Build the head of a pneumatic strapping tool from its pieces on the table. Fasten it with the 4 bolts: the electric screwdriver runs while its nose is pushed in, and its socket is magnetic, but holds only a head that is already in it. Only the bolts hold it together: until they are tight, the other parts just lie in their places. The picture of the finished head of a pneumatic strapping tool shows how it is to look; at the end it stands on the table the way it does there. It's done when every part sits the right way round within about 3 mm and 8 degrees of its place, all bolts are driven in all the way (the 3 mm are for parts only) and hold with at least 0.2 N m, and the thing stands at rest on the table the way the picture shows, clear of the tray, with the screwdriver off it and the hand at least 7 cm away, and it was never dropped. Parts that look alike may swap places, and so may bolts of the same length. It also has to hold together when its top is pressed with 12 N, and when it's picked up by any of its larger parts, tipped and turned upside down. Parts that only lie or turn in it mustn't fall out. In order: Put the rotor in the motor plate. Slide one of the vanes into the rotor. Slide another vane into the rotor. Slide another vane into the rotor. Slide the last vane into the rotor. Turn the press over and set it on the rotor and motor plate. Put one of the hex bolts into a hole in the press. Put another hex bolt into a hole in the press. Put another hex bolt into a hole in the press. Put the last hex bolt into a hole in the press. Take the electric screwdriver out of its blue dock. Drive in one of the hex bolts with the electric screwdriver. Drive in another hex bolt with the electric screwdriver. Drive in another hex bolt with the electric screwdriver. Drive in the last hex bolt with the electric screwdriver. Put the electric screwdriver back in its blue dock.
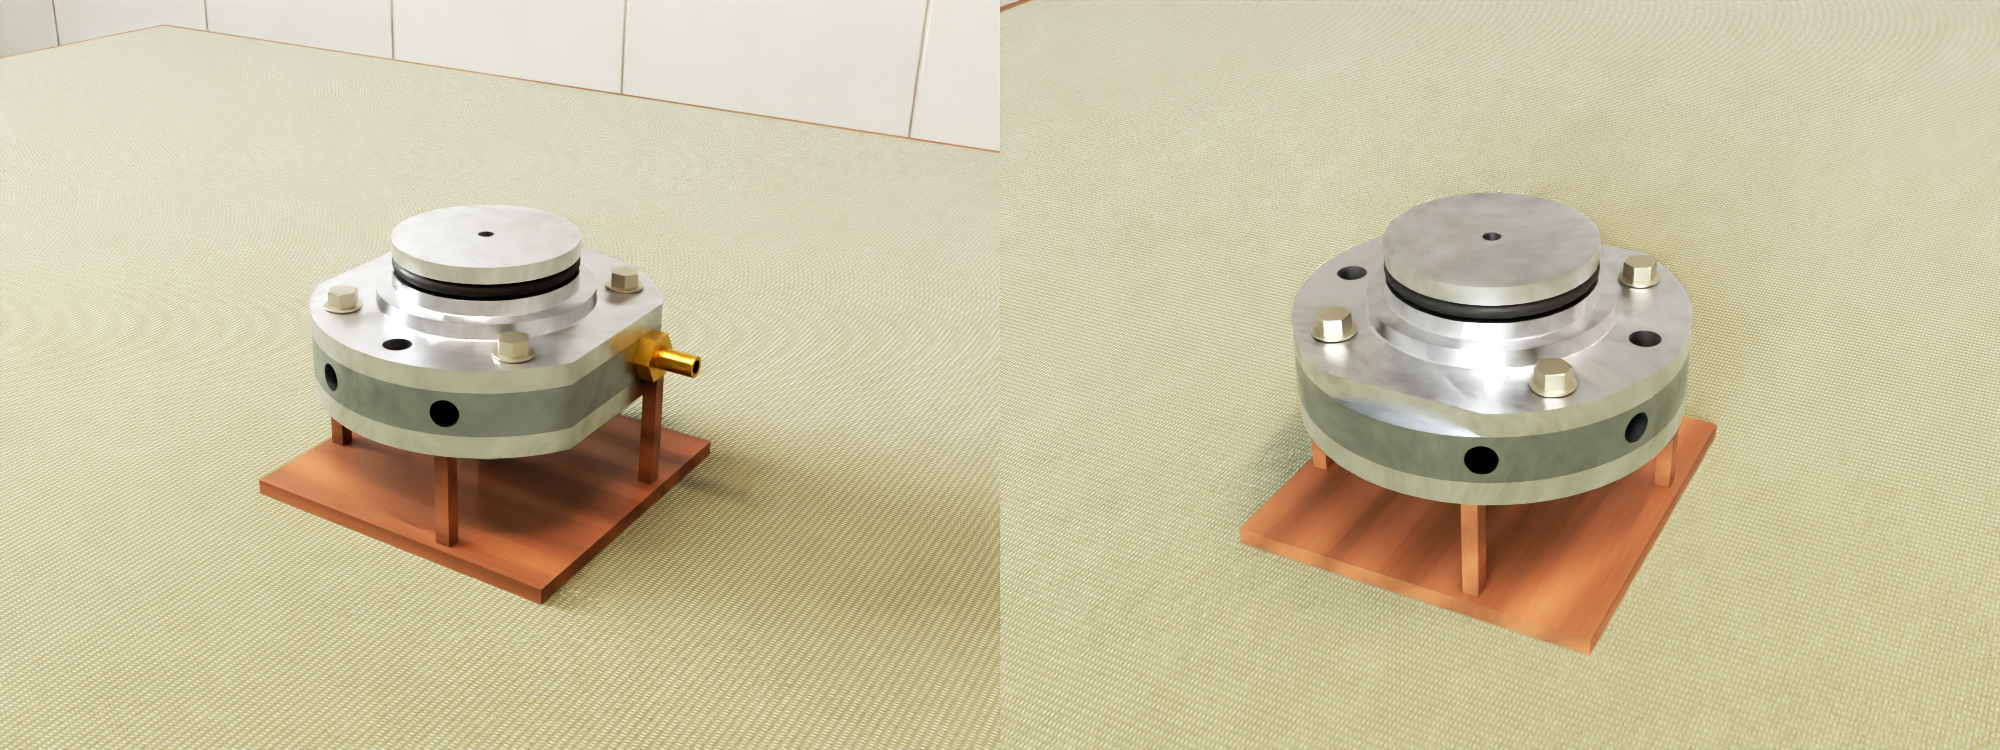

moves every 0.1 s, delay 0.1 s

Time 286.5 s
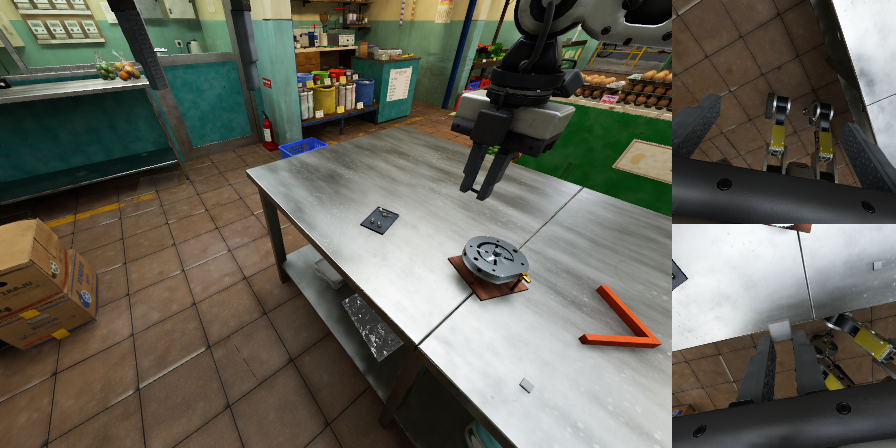C540 R555553329500600500558500419017e607505279 L461518336500600499600500494110e417496289 E500540

R511499494499503500500 L512500504500503500500 B500500439
R511500494500503500500 L511500503500503500500 B500500434
R510500495500503500500 L511500503501502500500 B500500430
R508500495500502500500 L510500502501502500500 B500500426
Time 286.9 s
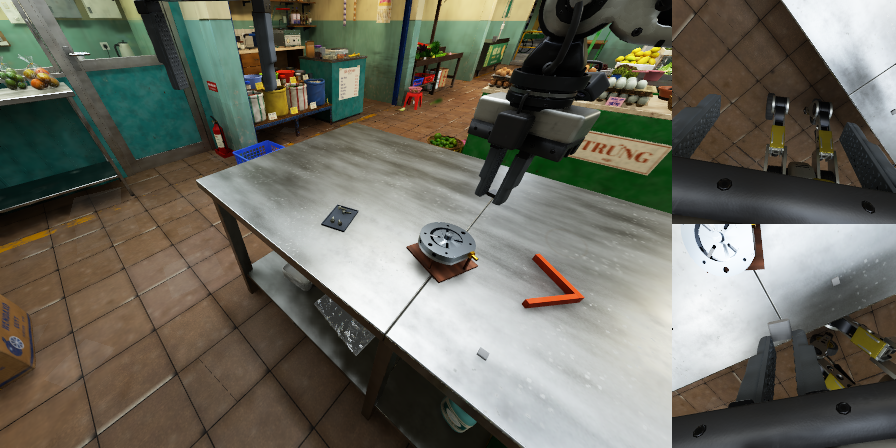C540 R559553326500600499555500416017e610505275 L466519338500600499599500489110e422495291 E500540

R507500496500502500500 L508500502500502500500 B500500422
R506500496 L507500502500502500500 B500500420
R505500497500501500500 L506500501 B500500418
R504500497500501500500 L505500501500501500500 B500500417
